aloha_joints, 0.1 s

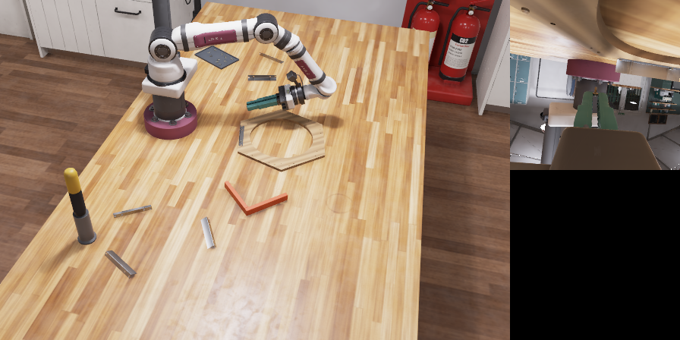R joints -17 75 68 -58 146 -62, 247 74 70, -92 -28 -27, 30 -95 -6, 6. Camera 603 -1361 1107, -17 73 -66, 97 25 2
[-0.288, 1.305, 1.182, -1.013, 2.544, -1.077, 0.08]

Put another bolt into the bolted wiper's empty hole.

[-0.166, 1.364, 1.135, -1.102, 2.597, -1.081, 0.00]
